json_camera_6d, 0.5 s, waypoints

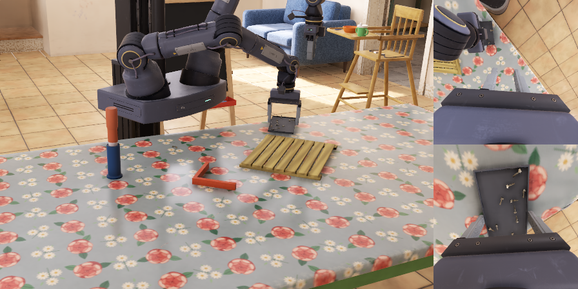R 258 -93 2121, -3 93 36, -98 -10 18, 96. L 364 -344 2117, -2 93 35, 35 -32 88, 37. Base. Camera 1446, 2 -93 -36
{"right": {"position": [0.258, -0.093, 2.121], "rotation": [-0.206, 0.351, -0.913, -0.978, -0.100, 0.182], "gripper": 0.096}, "left": {"position": [0.364, -0.344, 2.117], "rotation": [-0.935, -0.145, 0.324, 0.354, -0.324, 0.877], "gripper": 0.037}, "base": [0.000, 0.000, 0.000]}

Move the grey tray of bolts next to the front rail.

{"right": {"position": [0.261, -0.091, 2.122], "rotation": [-0.186, 0.346, -0.920, -0.982, -0.089, 0.166], "gripper": 0.080}, "left": {"position": [0.364, -0.344, 2.117], "rotation": [-0.935, -0.144, 0.324, 0.354, -0.325, 0.877], "gripper": 0.037}, "base": [0.000, 0.000, 0.000]}
